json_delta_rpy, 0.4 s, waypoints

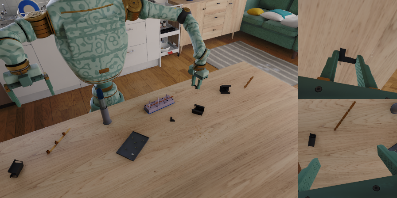R 425 -323 1077, 0 0 -100, -12 99 0, 110. L 395 477 832, -1 -4 -100, -98 -17 2, 32. Base. Camera 1148 -168 1517, -71 31 -63, 44 90 -5

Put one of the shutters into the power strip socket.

{"right": {"position": {"x": 0.0, "y": -0.2, "z": 0.0}}, "left": {"position": {"x": -20.9, "y": -158.3, "z": 35.8}, "rotation": {"roll": 1.9, "pitch": -1.0, "yaw": -4.8}, "grip": 0.20}}
